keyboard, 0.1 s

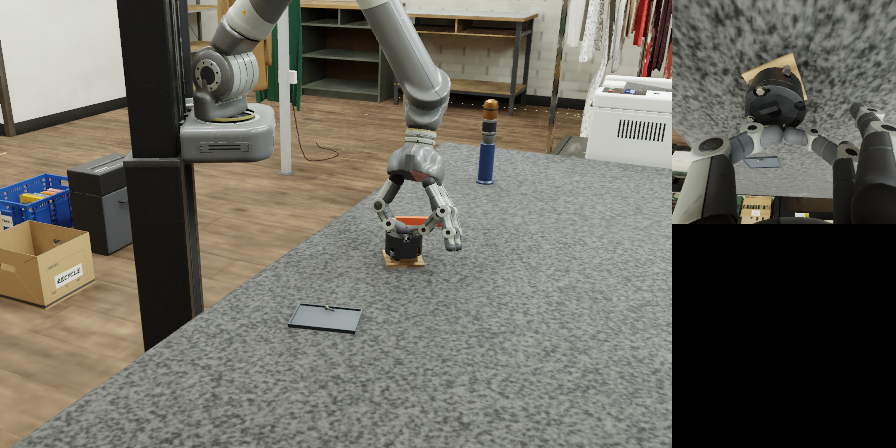R 141 511 1274, -13 94 -32, 93 0 -38, 0, tips 0 -13 158, 30 95 176, 0 9 159, -30 95 176. Base. Camera 1339, 0 36 93, 100 0 0

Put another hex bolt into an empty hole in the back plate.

> d1 k2 j1
